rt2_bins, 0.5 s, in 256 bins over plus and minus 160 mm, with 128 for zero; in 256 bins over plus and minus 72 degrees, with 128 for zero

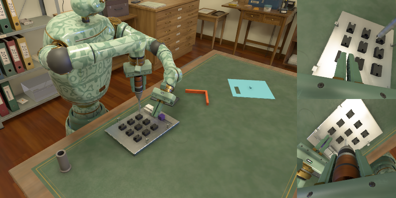R 499 -159 244, 1 0 -100, -72 -70 -1, 38. L 561 -116 88, -13 -69 -71, -98 18 0, 4. Base. Camera 930 -903 775, -38 73 -57, 89 45 -1

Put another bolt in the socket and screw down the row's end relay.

0 149 60 98 128 128 145 191 130 114 103 130 128 128 238 128 128 128
